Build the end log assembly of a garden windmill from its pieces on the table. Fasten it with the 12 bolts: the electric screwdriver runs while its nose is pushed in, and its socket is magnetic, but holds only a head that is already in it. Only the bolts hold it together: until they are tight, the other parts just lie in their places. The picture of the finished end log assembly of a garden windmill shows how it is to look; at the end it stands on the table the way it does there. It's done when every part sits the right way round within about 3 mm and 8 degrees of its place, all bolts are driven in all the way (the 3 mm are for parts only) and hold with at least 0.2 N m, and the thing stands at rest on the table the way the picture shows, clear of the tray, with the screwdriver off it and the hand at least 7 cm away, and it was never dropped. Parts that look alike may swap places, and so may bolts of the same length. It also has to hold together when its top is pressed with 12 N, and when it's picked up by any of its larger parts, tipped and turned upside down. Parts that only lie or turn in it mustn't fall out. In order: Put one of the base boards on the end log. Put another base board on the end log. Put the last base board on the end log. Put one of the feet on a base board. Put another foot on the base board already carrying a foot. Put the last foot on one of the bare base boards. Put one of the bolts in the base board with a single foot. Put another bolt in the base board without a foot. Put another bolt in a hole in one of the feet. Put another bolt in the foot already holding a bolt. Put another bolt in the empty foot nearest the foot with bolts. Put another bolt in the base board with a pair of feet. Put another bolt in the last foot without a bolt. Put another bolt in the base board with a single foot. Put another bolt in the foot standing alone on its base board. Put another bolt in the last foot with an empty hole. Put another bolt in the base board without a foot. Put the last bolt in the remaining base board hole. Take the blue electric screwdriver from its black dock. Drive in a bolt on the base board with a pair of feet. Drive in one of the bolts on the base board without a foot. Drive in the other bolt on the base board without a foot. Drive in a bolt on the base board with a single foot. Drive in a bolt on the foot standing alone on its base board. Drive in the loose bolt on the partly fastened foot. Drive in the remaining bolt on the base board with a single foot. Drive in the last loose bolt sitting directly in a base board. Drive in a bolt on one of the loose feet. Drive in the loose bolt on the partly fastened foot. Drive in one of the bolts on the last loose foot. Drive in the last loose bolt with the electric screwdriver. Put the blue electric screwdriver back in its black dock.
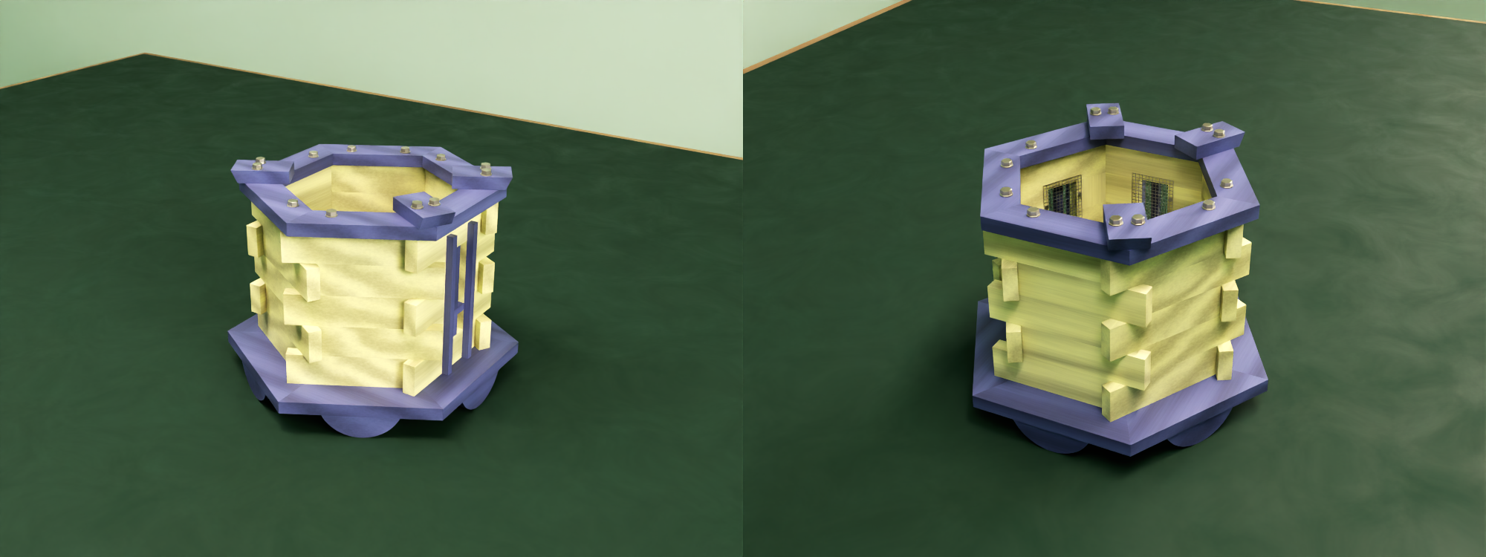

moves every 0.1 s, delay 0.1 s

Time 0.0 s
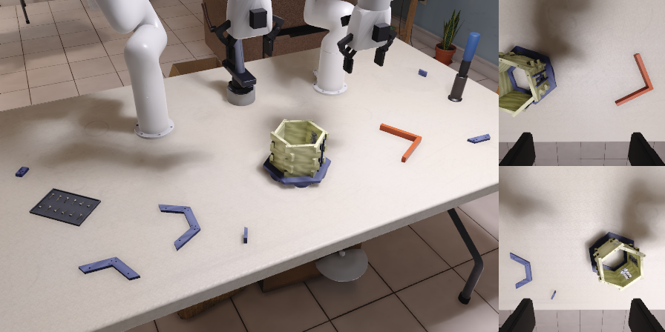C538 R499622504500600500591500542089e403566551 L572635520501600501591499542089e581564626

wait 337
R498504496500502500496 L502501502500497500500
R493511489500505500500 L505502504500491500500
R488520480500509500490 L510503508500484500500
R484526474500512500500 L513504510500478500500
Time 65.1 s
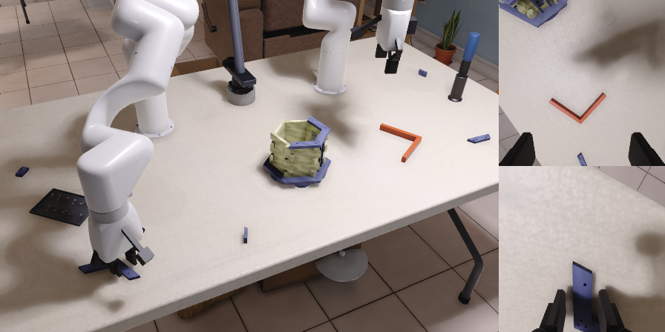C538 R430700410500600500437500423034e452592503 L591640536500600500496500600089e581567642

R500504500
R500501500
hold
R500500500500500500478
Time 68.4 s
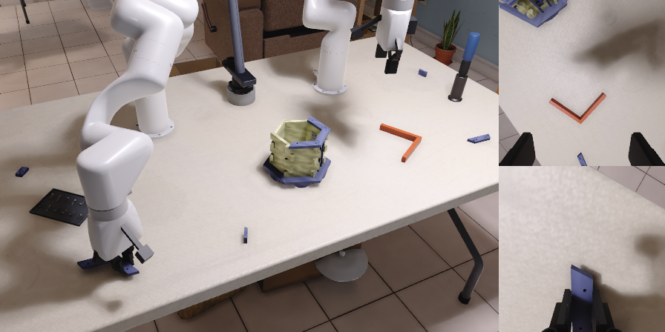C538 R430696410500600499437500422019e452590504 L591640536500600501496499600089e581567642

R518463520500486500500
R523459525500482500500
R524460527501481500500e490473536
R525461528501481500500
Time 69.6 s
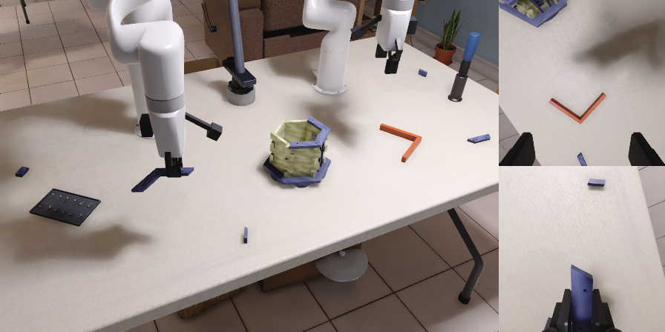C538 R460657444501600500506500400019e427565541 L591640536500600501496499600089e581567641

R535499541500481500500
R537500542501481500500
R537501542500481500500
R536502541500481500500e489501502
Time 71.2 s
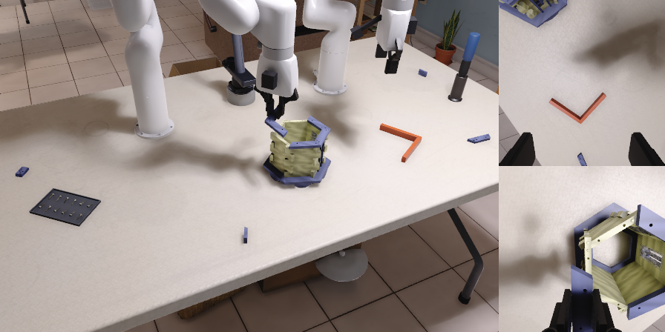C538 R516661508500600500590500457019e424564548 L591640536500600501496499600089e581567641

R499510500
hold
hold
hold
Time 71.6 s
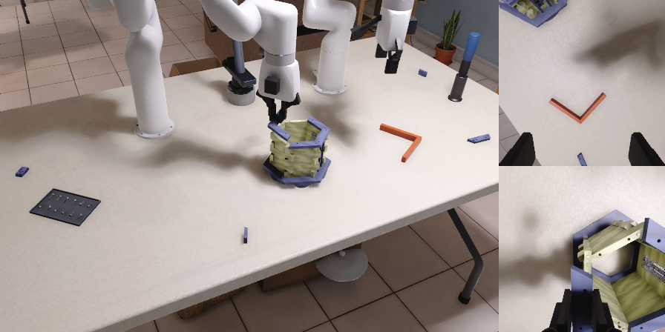C538 R517665509501600500591500458019e426564548 L591640536500600500496500600089e581567642

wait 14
R501502500
R501505500
R501506500500499501500
R500506500
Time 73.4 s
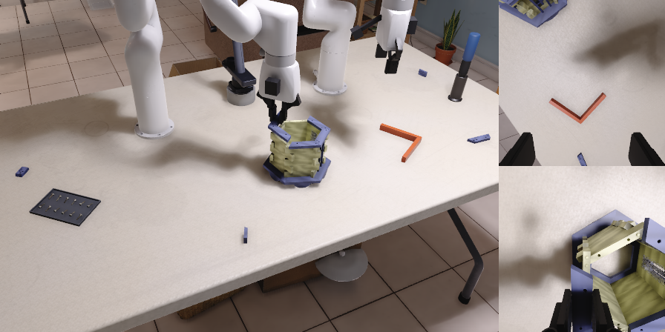C538 R517666509500600500591500458019e427564548 L591640536500600500496499600089e581567642

R500505500
R499506500
R500506500
R501506500
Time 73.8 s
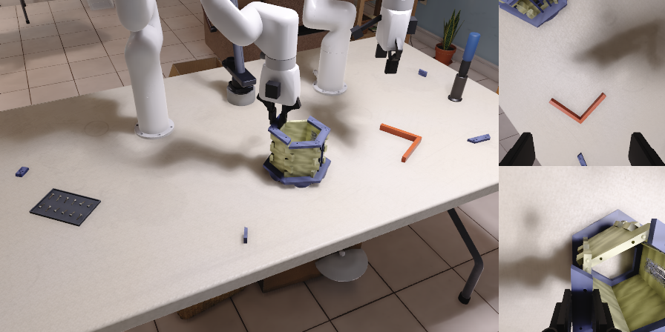C538 R517668509500600500591500459019e428564548 L591640536500600500496499600089e581567642

R502504500
R502503500
R502502500
R501503500
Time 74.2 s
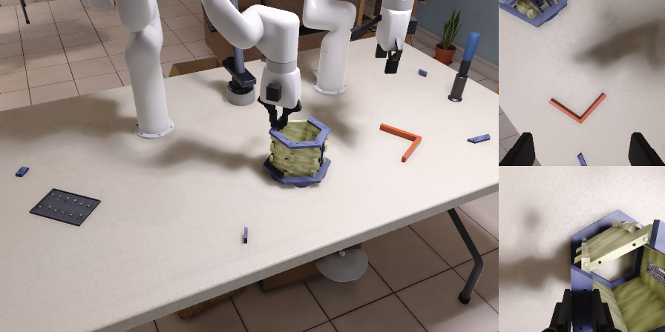C538 R518670509500600500591500459019e430564548 L591640536500600500496499600089e581567642

R500503500
R500503500
R500500500
hold
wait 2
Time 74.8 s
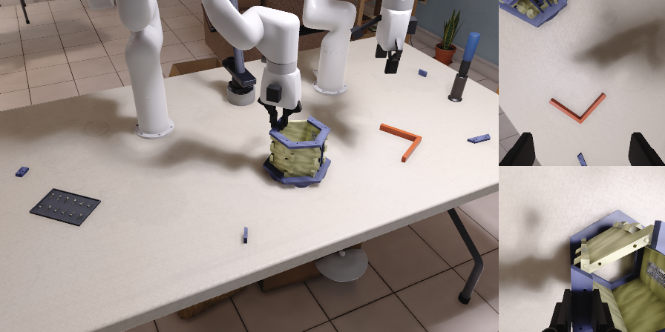C538 R518671509500600500591500459019e430564548 L591640536500600500496499600089e581567642

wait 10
R500499500500500500515
R500499500500500500507
hold
hold
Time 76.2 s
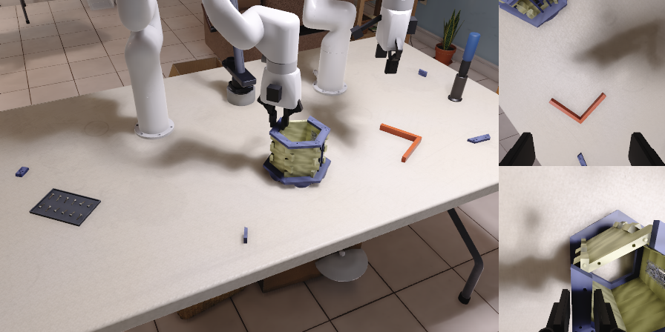C538 R518670509500600500591500459029e430564548 L591640536500600500496499600089e581567642

hold
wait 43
L501500500500500500495
R499491500 L508505501500499500500
R499480499 L519511502500497500488
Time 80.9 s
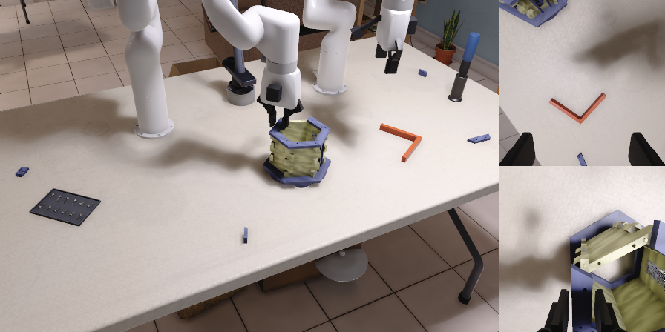C538 R518670509500600500591500459027e430564548 L591640536500600500496499600089e581567642

R498474490500499499500 L532518502500496500500
R494479481500498500503 L541522500500495500492
R488485466500497500500 L548526500500494500500
R486489456500495500500 L550528501500494500489
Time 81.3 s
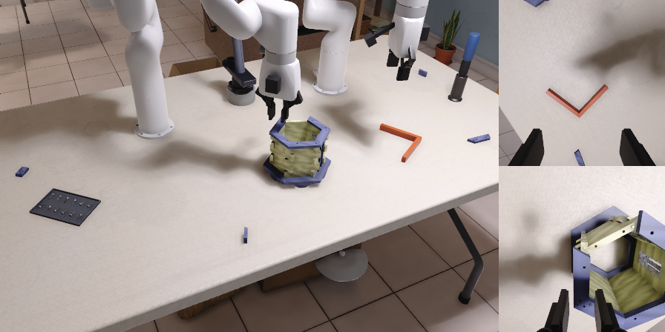C538 R517662505500600500592500460027e426564547 L602647536500600501491499600071e581566639

R482495448500494501496 L549527501500494500500
R484497448500494501500 L547527501500494500489
R484499448500494500500 L546525501499493499500
R483501447500494500496 L547526502499493499493
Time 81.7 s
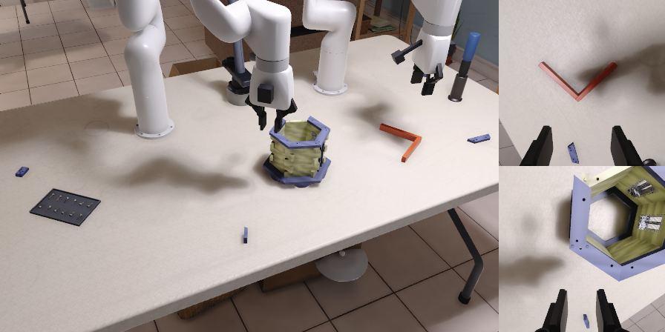C538 R511659486500600500595500468027e429564546 L622658536499600501483498599055e580564628

R482501447500494500500 L548526502499494499500
R483501449500494500500 L548526503500494500497
R484509453499495500500 L549525504500493500500
R487522461500495500500 L548526503500494499496
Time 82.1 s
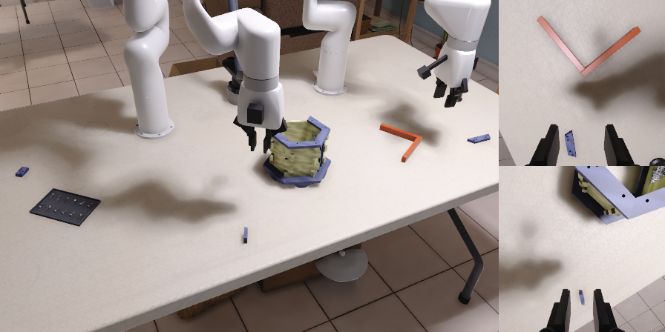C538 R504659464500600501597500476023e438566542 L642668537499600501474499596044e580565612

R491535469500494500500 L548526503499494499500
R491541469499494500503e531516483 L549527503499494499497
R491545473499494500503 L547526502499494499500
R492543475499495500503 L543525501500494500500
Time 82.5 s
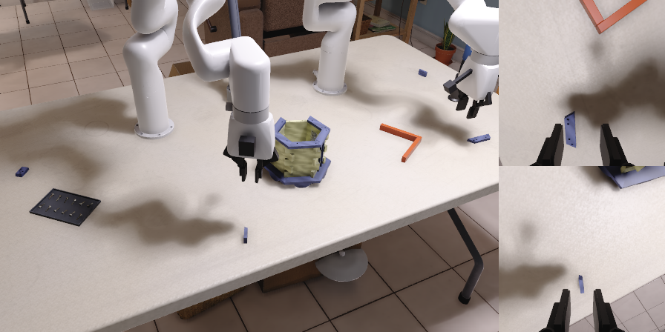C538 R499671449500600501599500484023e450572536 L661679539499600501465499594036e584571593

R492535479499496500495 L535521501500495500500
R496528486500496500500 L529515502
R498516492 L515508500499499499500e508510490
L506502500499499499503
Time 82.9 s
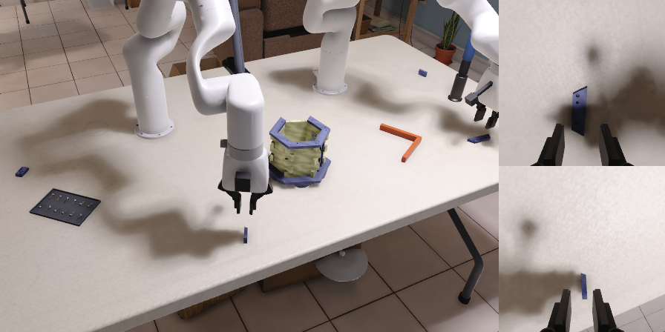C538 R496686440499600501600501491022e458578528 L677688540499600501459498591036e592580582

L500500499499499500503
L500500500500500500503
L500500500500500500496
hold
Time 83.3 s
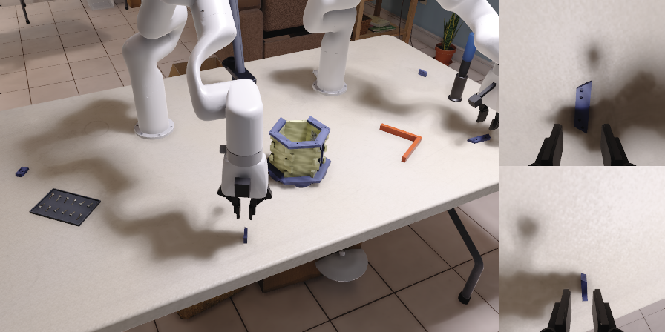C538 R496688440500600500600500491022e459579527 L678689540499600500458499591039e593581581

hold
hold
hold
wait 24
L505507502500502500500
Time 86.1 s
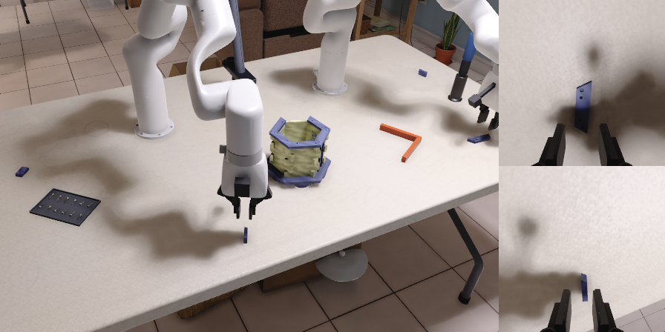C538 R496688440500600500600500491022e459579527 L678689540499600500458499591034e593581581

L511516505500504500500
L512524507501504500500
L509523504500504500500
L505520501
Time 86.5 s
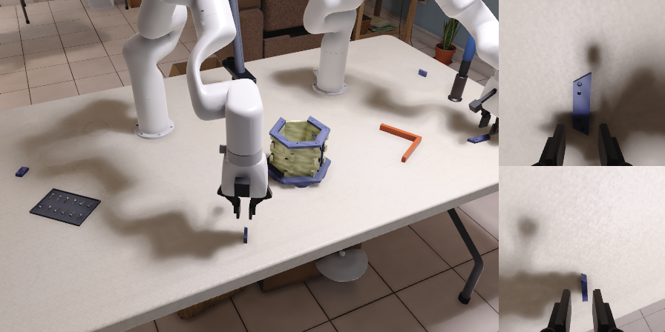C538 R496688440500600500600500491022e459579527 L682696541499600501463499593034e596584578

L503514501
L501509500
L499506500
hold
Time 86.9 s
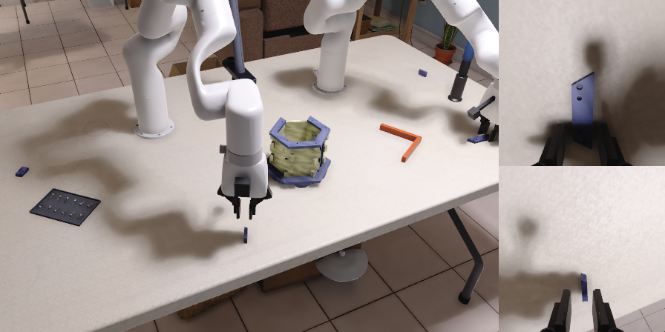C538 R496688440500600500600500491022e459579527 L683701542499600501464499593034e599587577

L499501499
hold
L500500500500500500478
L500500500
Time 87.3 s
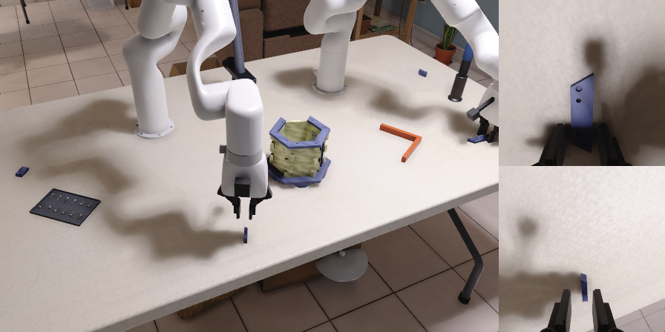C538 R496688440500600500600500491022e459579527 L683701542499600501464499593034e599587576

hold
hold
hold
hold
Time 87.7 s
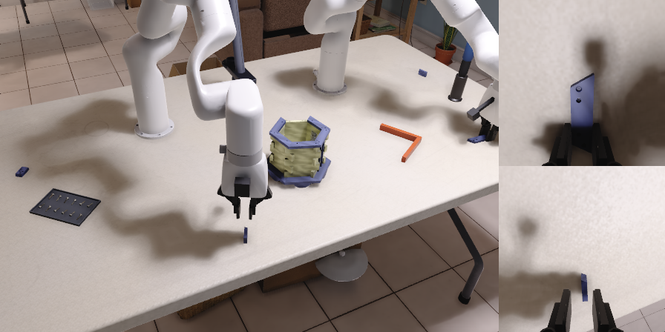C538 R496688440500600500600500491022e459579527 L683702542499600501464499593020e599587576

hold
L500500500500500499490
hold
L500500500500500500500
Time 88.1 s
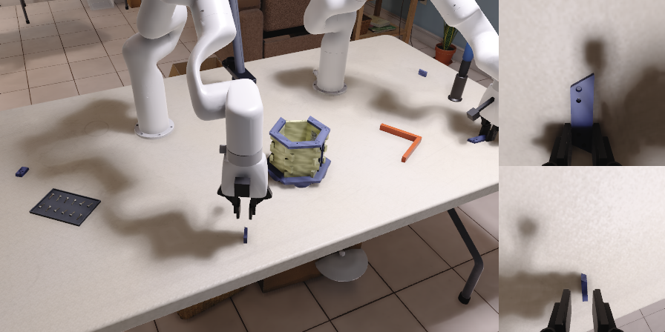C538 R496688440500600500600500491022e459579527 L683701542500600501464499593020e599587576

hold
hold
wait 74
R506497501501502498500 L500494500
R516492503504506494500 L500483500
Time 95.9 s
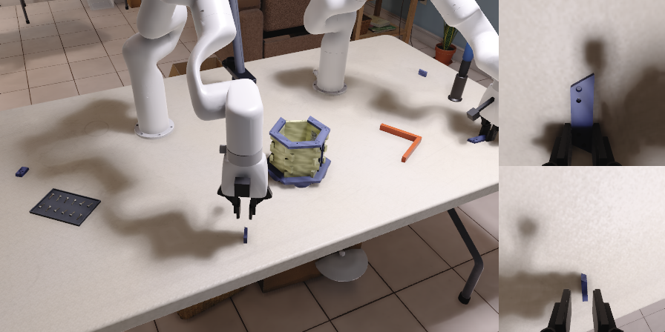C538 R496688440500600500600500491022e459579527 L683701542499600501464499593019e599587576

R529485505507511490505 L495474499499499502500
R537481507510516487500e501503496 L483474498499498505500e489486510
R544479509512518485503 L469476495498497509500
R546479510513519485500 L457477490497496512500
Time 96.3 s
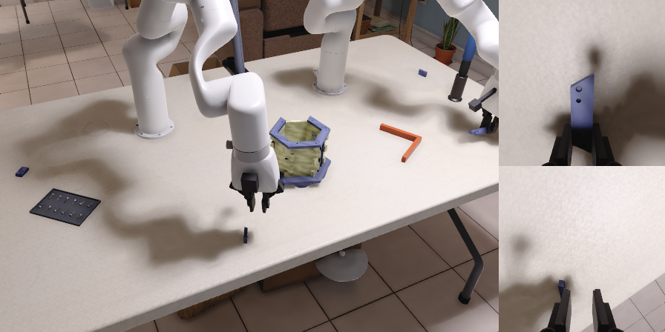C538 R507683442513599508597490476022e458579526 L680693541496600499463499593019e596583580

R544478511514520484500 L451478490496495515500
R540478516514519484500 L447480490496495516500
R533474521515519485500 L446479491496494516500
R526469527517518486500 L447479490496495516500
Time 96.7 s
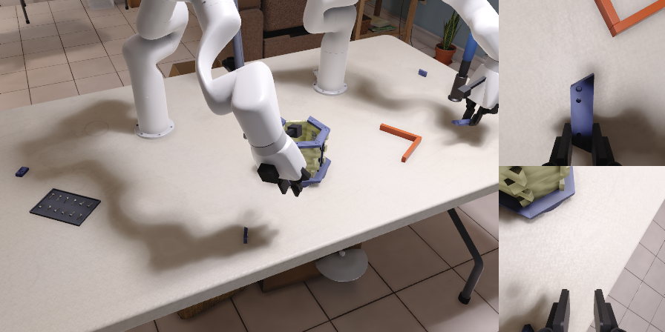C538 R525674447537591520582478448025e458580524 L661684537479597493457497590019e591575588

R521465533519517486503 L446478490495495517500
R516464534519516486500 L447479491495495517500
R516462536521515487505 L447479491495494516500
R514463536522514488500 L447479489496495516500
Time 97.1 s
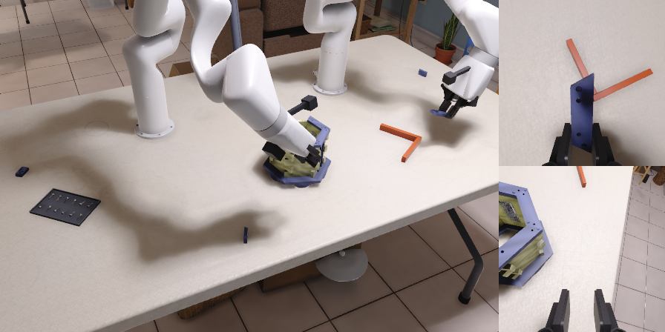C538 R534660460559575529562480424026e450574529 L639675534459590485451493587019e587570597

R511464535522512488500 L449479489496495516500
R506463535524511488500 L447479489496495516500
R498467533524509489500 L449481491496495516500
R490471534525508489500 L449480491497496516500
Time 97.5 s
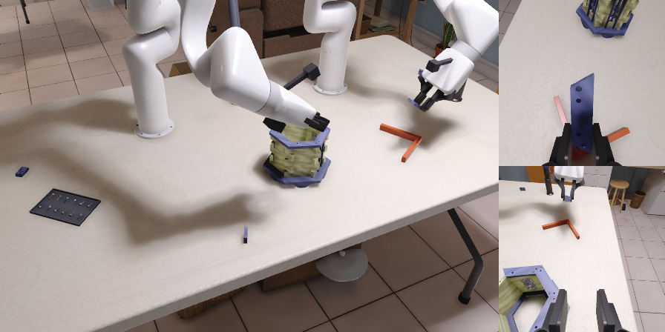C538 R539644474576553537545498410030e441569535 L618666529442578476447486584019e583567606

R480473535526507489504 L448479491497496517500
R474474535526505490500 L448478492497496517500
R472475534525504490500 L450480493498497517500
R471477533525504490497 L448478491498498517500
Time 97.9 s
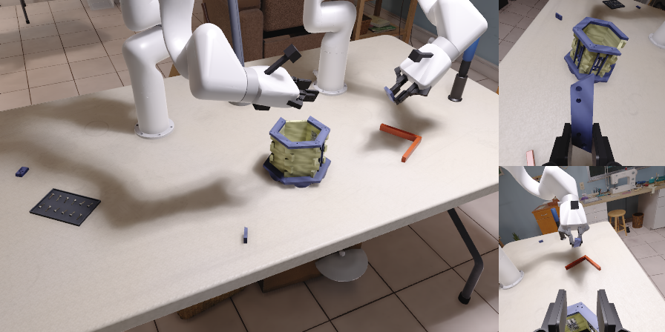C538 R532633489586527543537525410034e430565542 L597658525428562469446477581019e580565613

R475482528522503492500 L449479491499498516500
R480487522517502494500 L449479492498497516500
R488492514511501496500e484500507 L449480492498497517500
R494496507 L448479492498497518500
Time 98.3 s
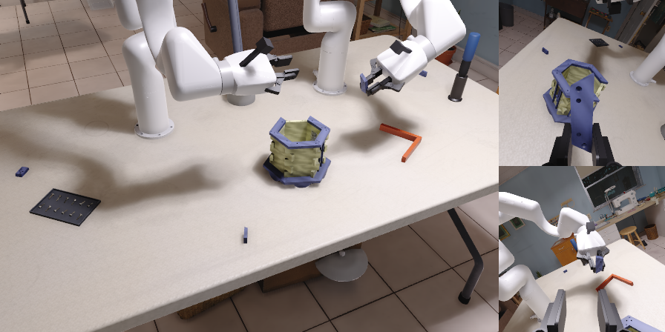C538 R522624501590504543536547419031e419564550 L576649521417543466450467580019e578564618

R499499502501500499500 L451478491498498517500
L450478491498498516500
L448478491499497516500
L450479491499497516500
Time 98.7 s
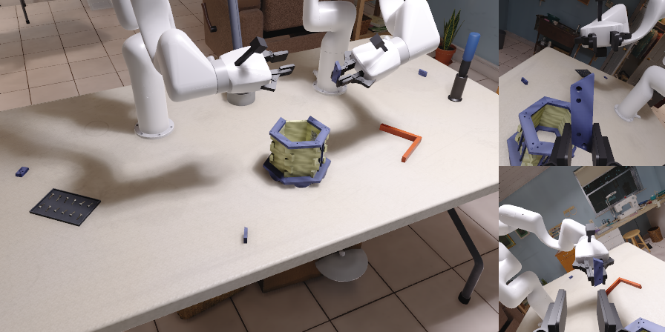C538 R520623502591499542536550421031e416564551 L554640518410521463457458580019e576564620

L458483492499497514500
L467487494498498511500
L479492496499498507500
hold
